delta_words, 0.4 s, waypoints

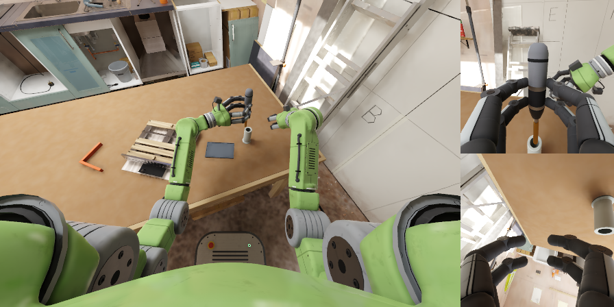R 232 533 529, 0 67 74, -92 29 -26, 30, tips 18 -23 131, 18 23 131, -18 23 131, -18 -23 131. L 66 453 512, 88 -1 47, 47 -1 -88, 23, tips 19 19 146, 18 -20 146, -18 -20 146, -18 19 146. Base. Head 0 58. Camera 1469, 0 85 53, 100 0 0

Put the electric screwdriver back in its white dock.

R right 0i500500500m500500500r500500500 L right 19 down 13 away 14 ccw 2 close 15t500470485i500544471m500545471r500457474 B500500500
